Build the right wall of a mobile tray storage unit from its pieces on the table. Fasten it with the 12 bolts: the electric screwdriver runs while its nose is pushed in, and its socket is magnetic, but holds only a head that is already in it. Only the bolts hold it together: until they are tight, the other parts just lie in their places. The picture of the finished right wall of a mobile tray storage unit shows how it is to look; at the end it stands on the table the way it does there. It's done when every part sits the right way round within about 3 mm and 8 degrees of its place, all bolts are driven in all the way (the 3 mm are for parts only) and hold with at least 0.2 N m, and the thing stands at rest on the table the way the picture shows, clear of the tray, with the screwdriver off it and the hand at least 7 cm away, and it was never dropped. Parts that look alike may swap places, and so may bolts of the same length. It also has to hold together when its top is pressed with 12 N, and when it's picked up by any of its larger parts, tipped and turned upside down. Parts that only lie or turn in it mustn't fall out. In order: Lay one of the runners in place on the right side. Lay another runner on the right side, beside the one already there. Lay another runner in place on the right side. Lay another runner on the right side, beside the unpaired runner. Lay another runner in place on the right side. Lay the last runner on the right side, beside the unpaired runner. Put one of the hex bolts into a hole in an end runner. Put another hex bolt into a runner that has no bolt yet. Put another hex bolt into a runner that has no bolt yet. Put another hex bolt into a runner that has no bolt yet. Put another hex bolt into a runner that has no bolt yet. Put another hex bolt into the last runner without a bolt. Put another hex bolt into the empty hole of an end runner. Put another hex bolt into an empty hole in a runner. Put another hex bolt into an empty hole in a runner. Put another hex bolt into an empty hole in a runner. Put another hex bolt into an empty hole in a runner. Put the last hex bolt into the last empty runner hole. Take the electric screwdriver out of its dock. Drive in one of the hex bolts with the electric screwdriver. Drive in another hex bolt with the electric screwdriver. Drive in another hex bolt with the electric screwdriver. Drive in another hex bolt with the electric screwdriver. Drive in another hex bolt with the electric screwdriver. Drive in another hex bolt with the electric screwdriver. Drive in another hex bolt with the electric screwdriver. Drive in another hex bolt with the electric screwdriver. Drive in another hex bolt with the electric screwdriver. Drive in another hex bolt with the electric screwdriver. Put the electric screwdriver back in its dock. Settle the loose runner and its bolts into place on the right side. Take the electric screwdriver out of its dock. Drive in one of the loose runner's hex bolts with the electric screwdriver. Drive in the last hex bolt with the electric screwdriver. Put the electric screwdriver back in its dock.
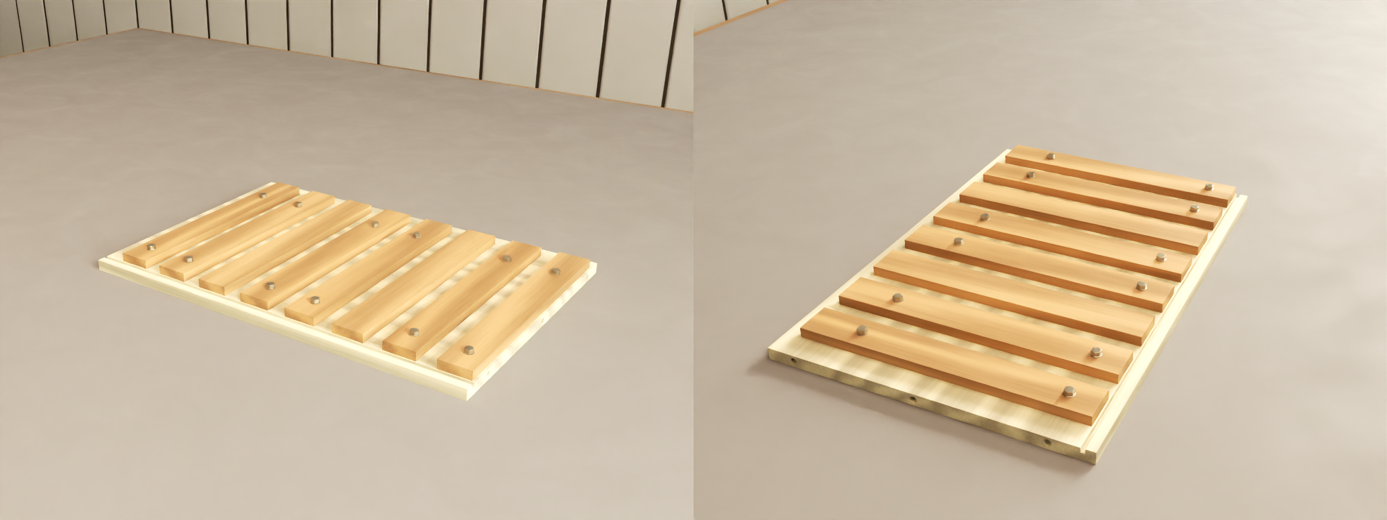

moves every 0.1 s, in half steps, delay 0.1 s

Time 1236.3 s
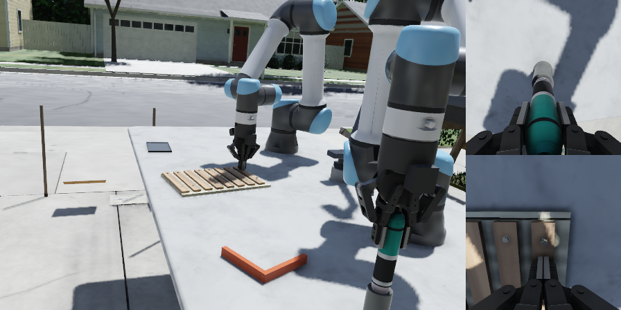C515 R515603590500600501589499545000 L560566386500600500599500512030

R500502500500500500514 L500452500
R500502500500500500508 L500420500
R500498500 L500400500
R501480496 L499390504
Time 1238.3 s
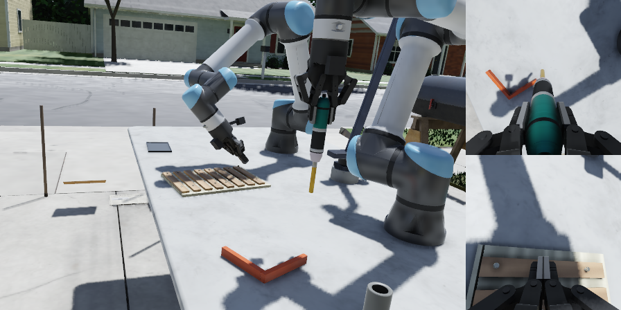C515 R516595585568573509540474412000 L546533463501600499599499512030

R499502496534540479500 L481508605
R499502496531534483500 L478508606
R499504496526528485500 L478508608
R499512497516518488500 L478510608
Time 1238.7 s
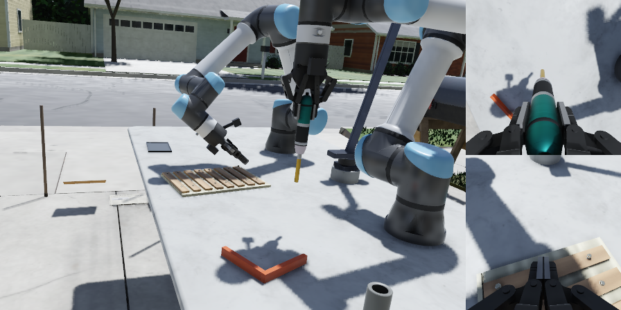C515 R516595584579561504510494401000 L542535486501600499599499512030

R500520500509510492500 L478510608
R502520501 L478514608
R500516500 L479514605
R500512500500500500500 L478516606
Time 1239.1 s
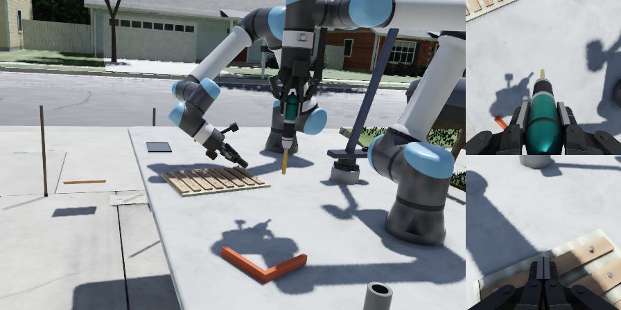C515 R516599583582557503503500400000 L537538509501600498599499512030

R500508500 L478516608
R500504500 L478516606
R500504500 L478518606
L479520605
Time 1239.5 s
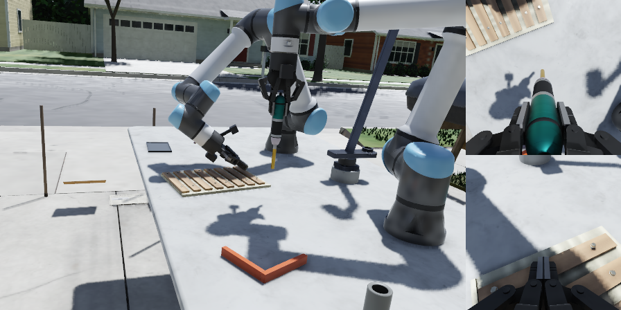C515 R516600584582557503503500400000 L533542533501600498599499512030

L479520605
L480522601
L480522594504502501500
L482522582
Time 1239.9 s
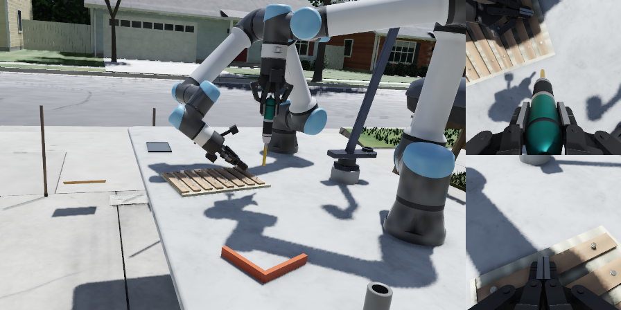C515 R516601584582557503503500400000 L529547555501600499599499512030

L487522565
L492528539
L493530517
L494524504
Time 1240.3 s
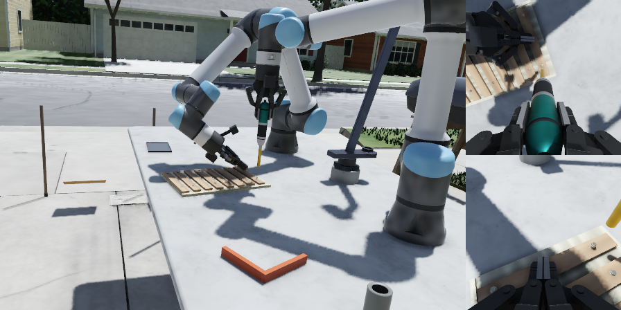C515 R516601584582557503503500400000 L527553566501600500599500511030

L497518501
L498512499
L498508499
L498504499
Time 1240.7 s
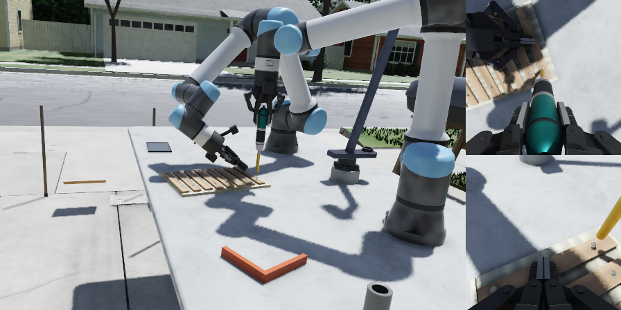C515 R516601584582557503503500400000 L526557567500600500599500511030

L500502500
hold
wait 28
R498502499
R496504499
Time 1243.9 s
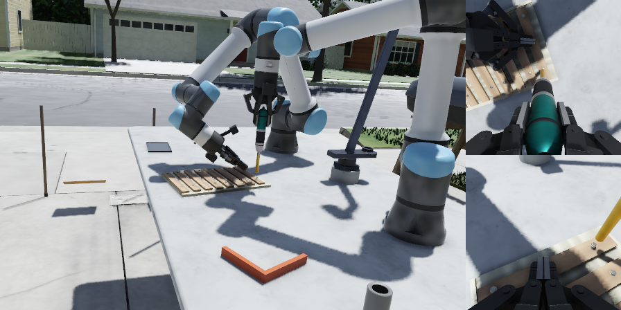C515 R516601583582557503503500400000 L526557567500600500599500511030

R496506499
hold
R500504500
hold
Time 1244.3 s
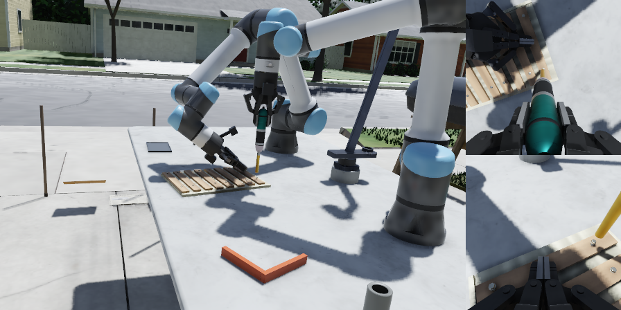C515 R515602583582557503503500400000 L526557567500600500599500511030

R502504501
hold
hold
hold
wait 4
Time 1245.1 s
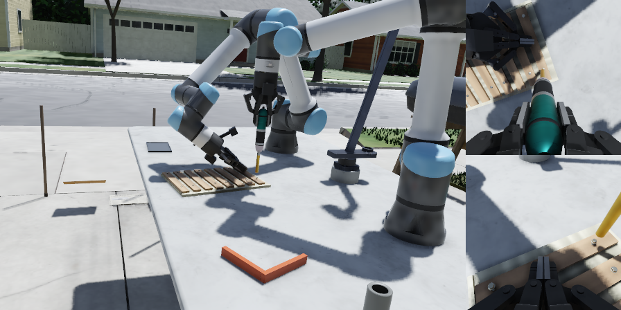C515 R515602583582557502503500400000 L526557567500600500599500511030

hold
R500504500
R500506500
R500508500
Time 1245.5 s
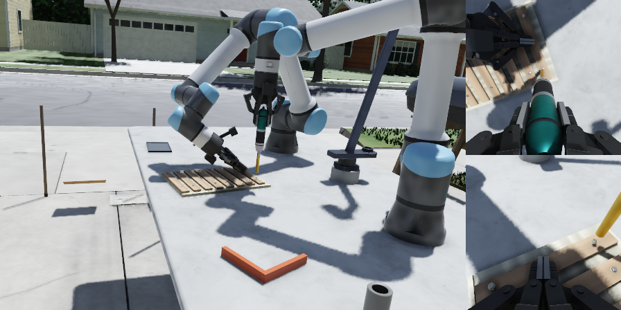C515 R515602583582557503503500400000 L526557567500600500599500511030

R500510500
hold
hold
hold
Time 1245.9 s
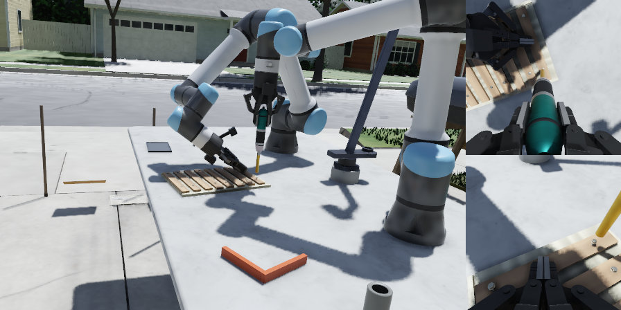C515 R515602583583556503503500400000 L526557567500600500599500511030

hold
hold
hold
R500512500
hold
hold
hold
R500510500
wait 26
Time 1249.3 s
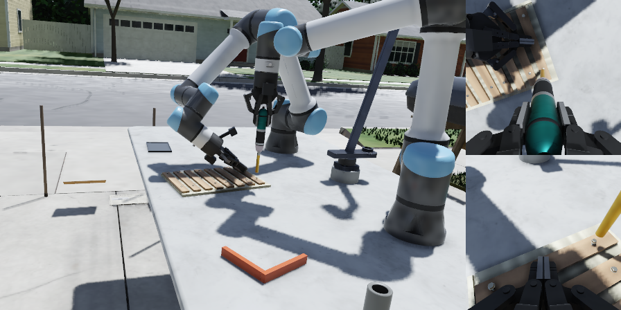C515 R515602583583556503503500400000 L526557567500600500599500511030

hold
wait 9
L500500500
L500502500
L500506500
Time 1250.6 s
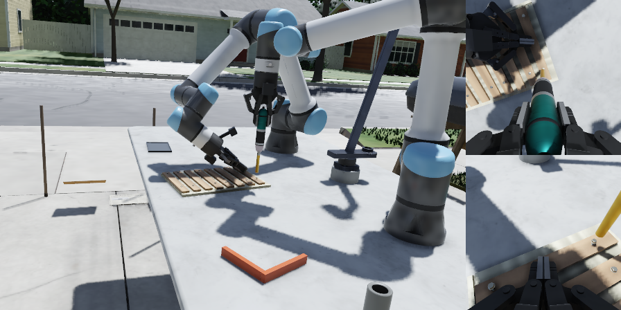C515 R515602583583556503503500400000 L526557567500600500599500511030

L501508503
L501508503
L500508500
L500508500
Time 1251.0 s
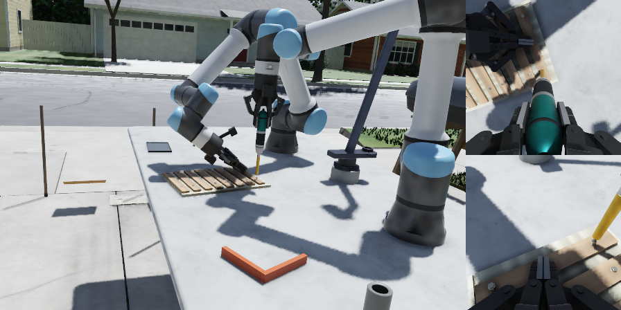C515 R515602583583556503503500400000 L526559567500600500599500511030

hold
hold
hold
hold
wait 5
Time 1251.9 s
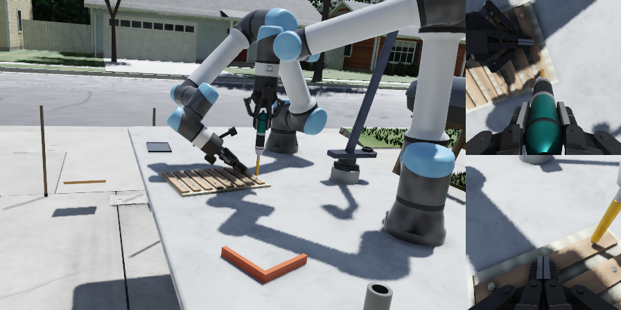C515 R515602583583556503503500400000 L526560567500600500599500511030

hold
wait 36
L501498498
hold
L501500498
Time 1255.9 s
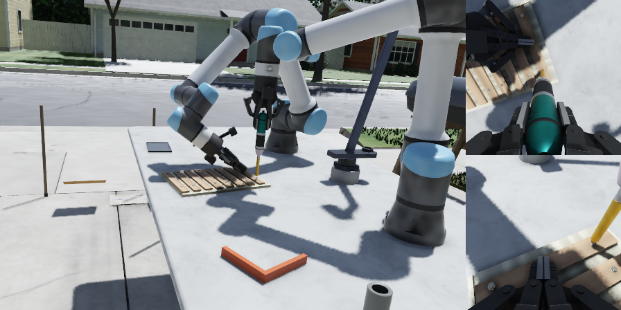C515 R515602583583556503503500400000 L527560567500600500599500511030

L500502500
L500502500
L500502500
L500502500
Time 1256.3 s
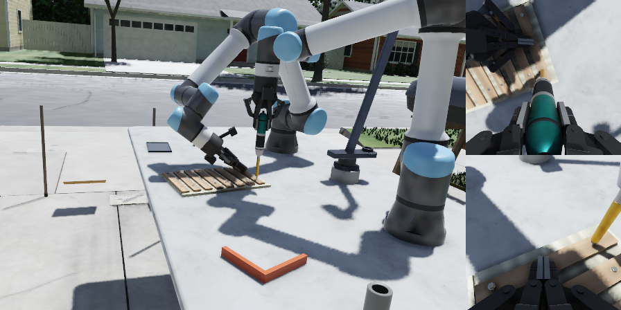C515 R515602583583556503503500400000 L527561567500600500599500511030

L500502500
hold
L500500500
L500502500
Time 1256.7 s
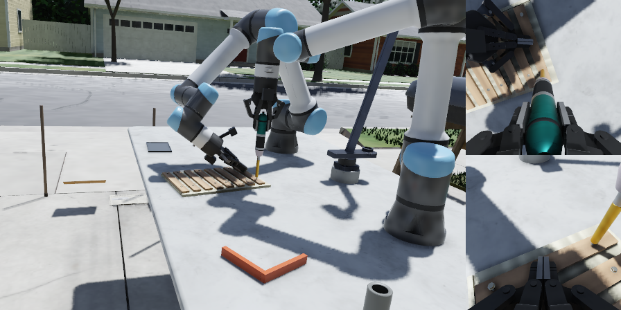C515 R515602583583556503503500400000 L527561567500600500599500511030

hold
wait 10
L500506500
L500508500
L500508500
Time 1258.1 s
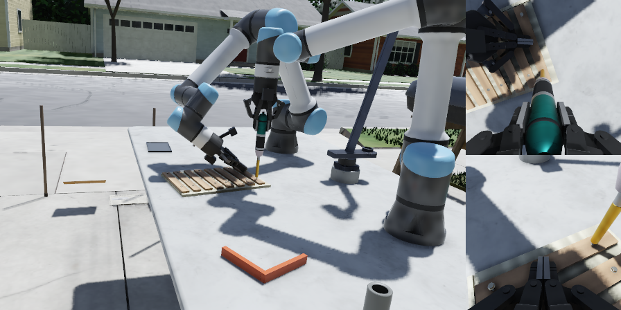C515 R515602583583556503503500400000 L527562567500600500599500511030

L500508500
L500510500
hold
L500508500
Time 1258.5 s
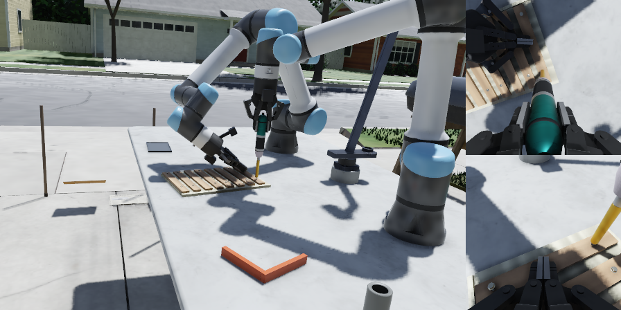C515 R515602583583556503503500400000 L527562567500600500599500511030

L500508500
L500508500
L500510500
hold
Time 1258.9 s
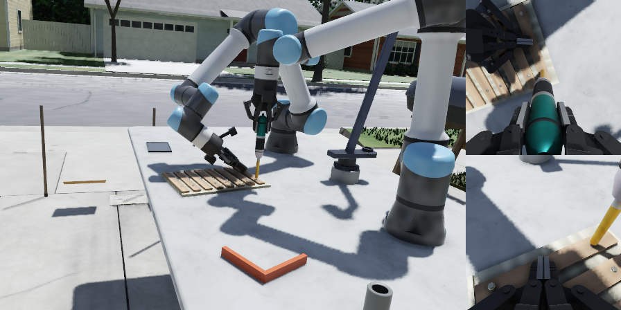C515 R515602583583556503503500400000 L527563567500600500599500511030

L500508500
L500510500
R502512501
L500510500
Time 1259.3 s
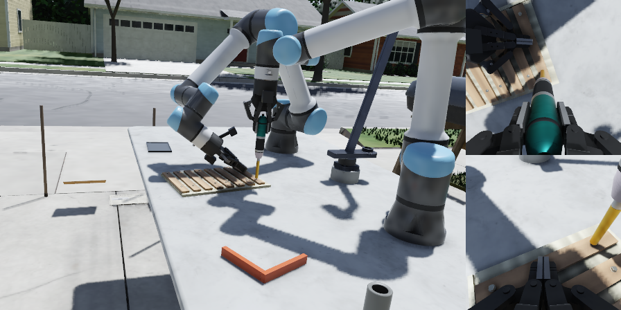C515 R515602583583556503503500400000 L526563567500600500599500511030

hold
L500510500
hold
hold
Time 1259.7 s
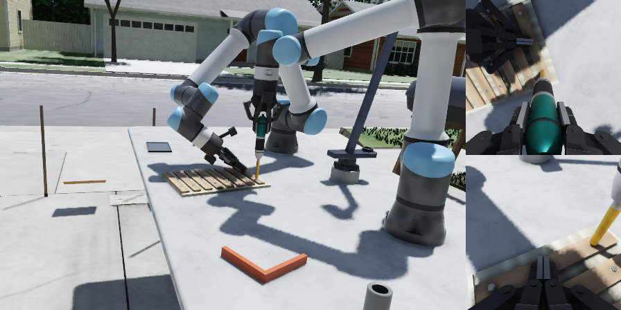C515 R515602583583556502503500400000 L526563567501600500599499511030

L500510500
hold
L500510500
hold
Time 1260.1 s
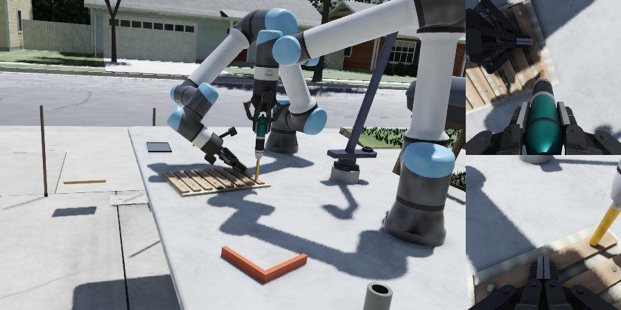C515 R515602583583556502503500400000 L526563567501600500599499511030

hold
L500510500
hold
hold
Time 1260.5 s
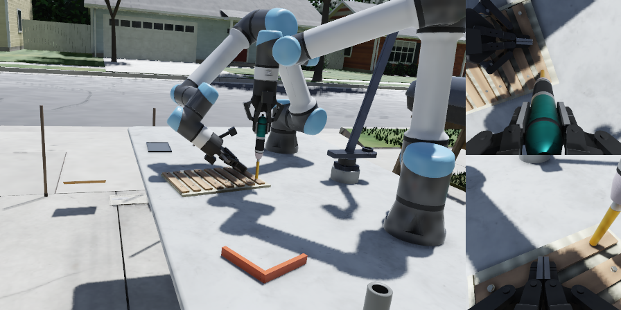C515 R515602583583556502503500400000 L526564567501600500599499511030

L500510500
hold
hold
hold
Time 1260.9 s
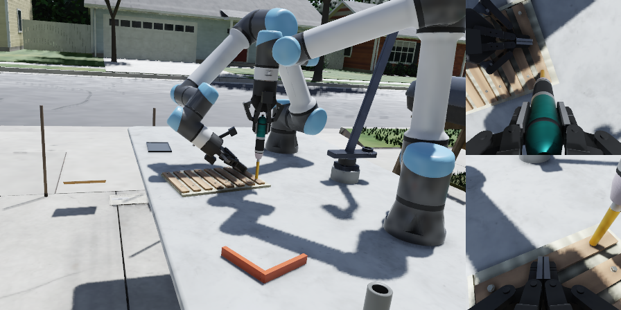C515 R515602583583556502503500400000 L526564567501600500599499511030

L500510500
hold
hold
hold
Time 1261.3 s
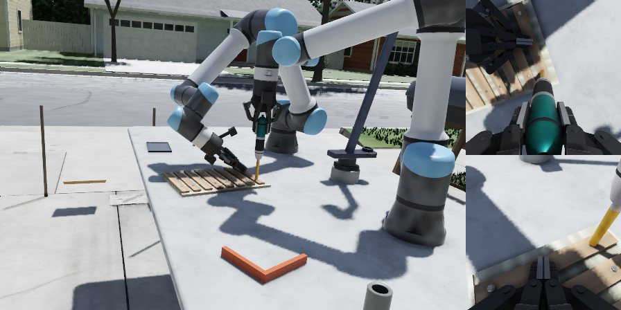C515 R515602583583556502503500400000 L526564567501600500599499511030

L500510500
hold
hold
hold
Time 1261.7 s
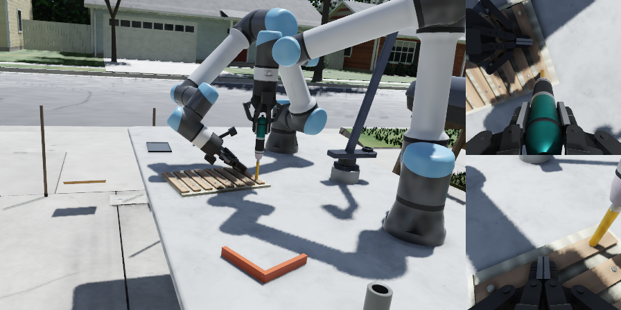C515 R515602583583556502503500400000 L526564567501600500599499511030

L500510500
hold
hold
hold
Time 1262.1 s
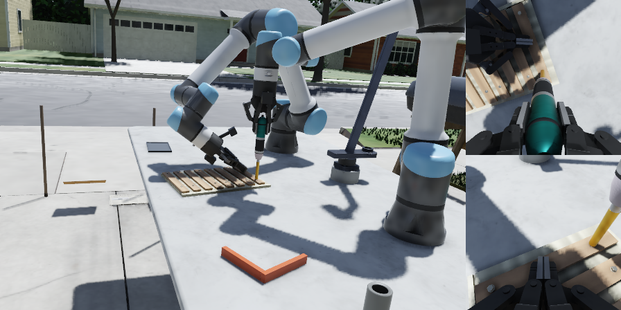C515 R515602583583556502503500400000 L526564567501600500599499511030

hold
hold
hold
hold
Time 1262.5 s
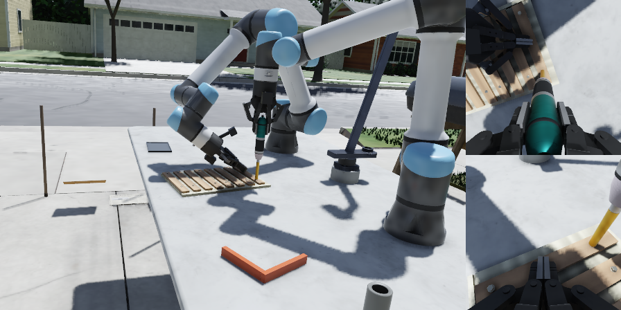C515 R515602583583556502503500400000 L526564567501600500599499511030

L500510500
hold
hold
hold
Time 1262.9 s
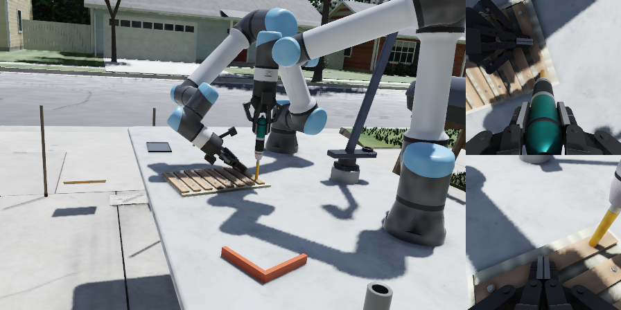C515 R515602583583556502503500400000 L526564567501600500599499512030

hold
hold
hold
hold
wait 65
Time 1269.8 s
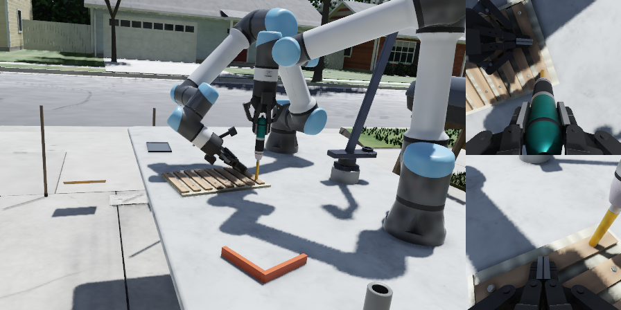C515 R515602583583556502503500400000 L526564567501600500599499511030

hold
hold
hold
hold
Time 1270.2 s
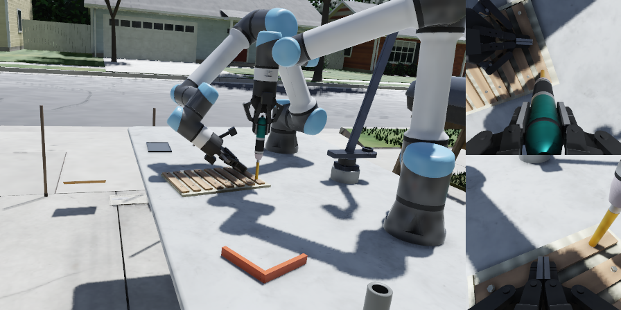C515 R515602583583556502503500400000 L526564567501600500599499511030

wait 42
L503508499
L503502499
L500496500
L500492500
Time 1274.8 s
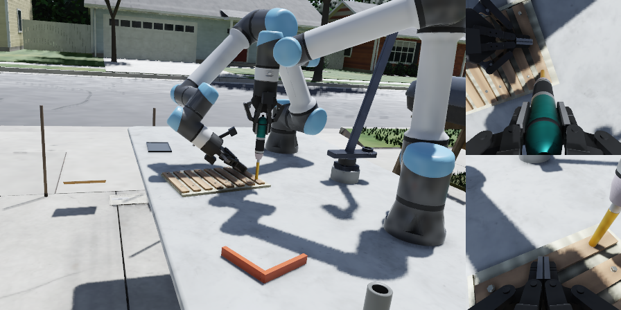C515 R515602583583556502503500400000 L526564567500600500599500511030

L500488500
L500478500
L499472504
L498478518
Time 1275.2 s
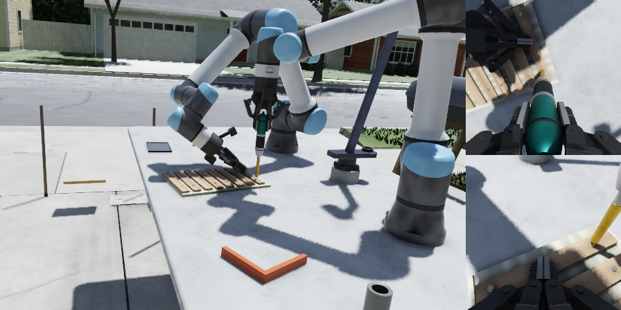C515 R515602583583556502503500400000 L526560567500600500599500511030

L497482537
L495488568
L488492589501498498500
L472498588
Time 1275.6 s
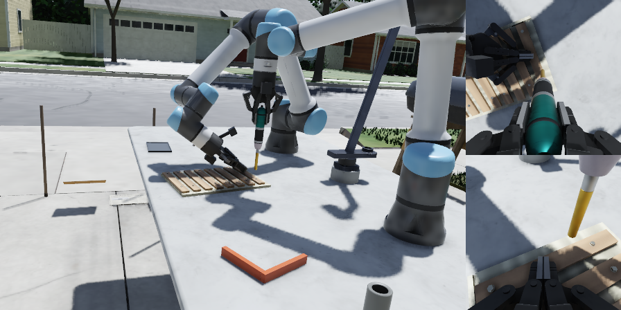C515 R515602583583556502503500400000 L526557578501600499599499511030

R502510501 L456500572
L451504554
L454504540
L464504528
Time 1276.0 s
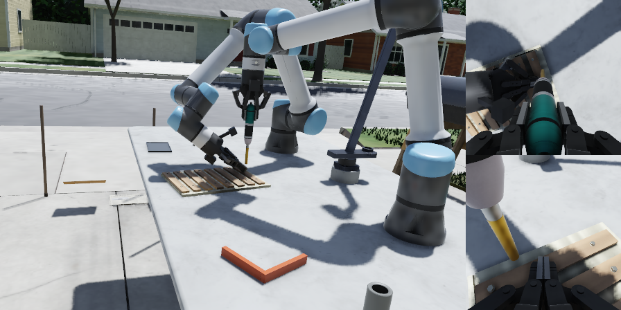C515 R515602583582557502503500400000 L517558592501600499599499512030

R502512501 L476502517
L484500510
L492498506
L497498503
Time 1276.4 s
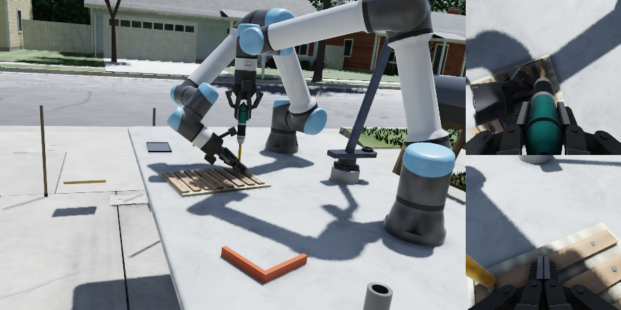C515 R515602583583556502503500400000 L512559596501600500599499512030

hold
hold
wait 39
L497500501
L497502501
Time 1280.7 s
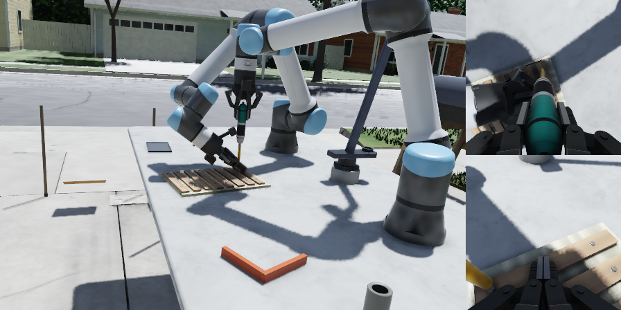C515 R515602583583556502503500400000 L512559596501600500599499512030

L497504501
L499504502
L499504502
hold
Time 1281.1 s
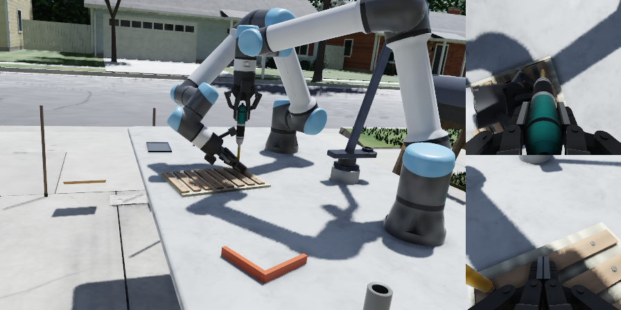C515 R515602583583556502503500400000 L511560597501600500599499512030

L500500500
hold
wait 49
L501500498
hold
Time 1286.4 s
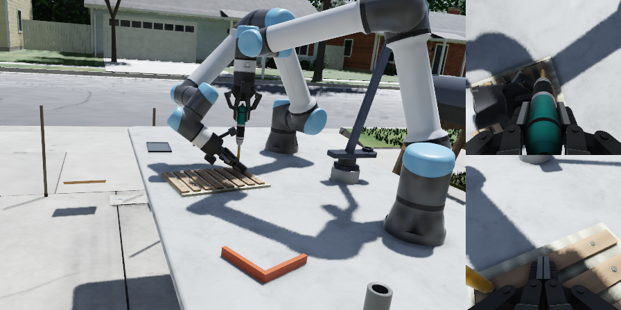C515 R515602583583556502503500400000 L511560597501600500599499512030

L500502500
hold
L500502500
hold
